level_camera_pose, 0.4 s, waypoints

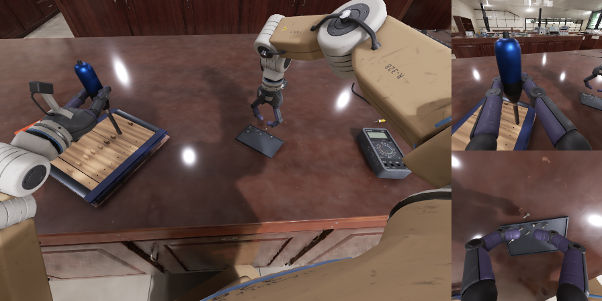R 140 494 538, 1 100 -2, 67 -2 -74, 20, tips 0 -18 130, 0 18 130. L -276 271 400, 18 9 98, 98 -4 -18, 23, tips 0 -5 151, 0 -45 156. Base. Head -28 50. Camera 536, 0 77 64, 100 0 0
R535623385501600498567498426020t500500500i500500500 L431568350518509598598496482023t500500500i500500500 B500500500 E500500

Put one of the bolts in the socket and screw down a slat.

R537635387500600500574500433020 L431568350518509598598496482009t502445452i498572482
